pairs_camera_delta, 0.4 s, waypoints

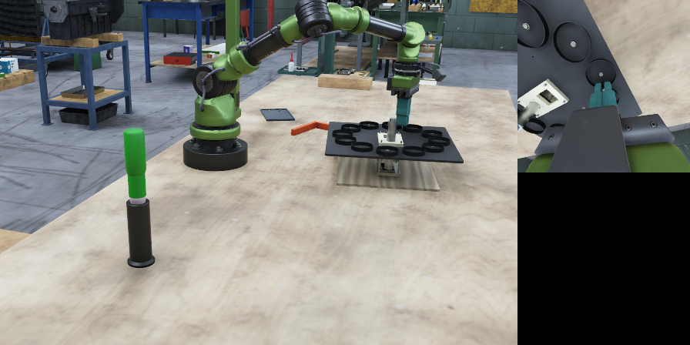R 380 -138 1601, -2 94 33, 48 -28 83, 5. Camera 504, 1 -94 -33

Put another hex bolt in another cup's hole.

position x=-1 y=-12 z=-7 grip=-5
